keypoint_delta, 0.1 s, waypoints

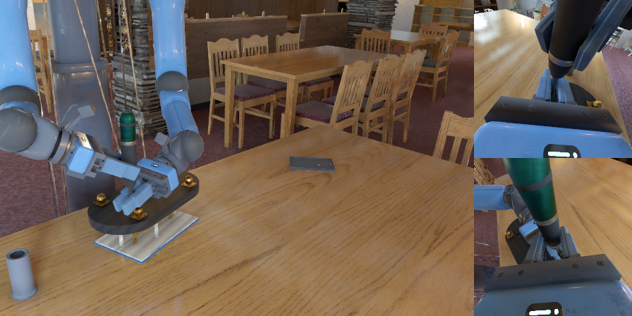R -205 357 793, 77 48 42, 46 4 -89, 30. L -218 434 778, -51 29 -81, -85 -4 52, 14. Base. Camera 573, 1 38 92, 100 -3 0

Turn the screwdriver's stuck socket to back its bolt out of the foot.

R503498502510506473483503526 L499502502515497488492496503 B500500500
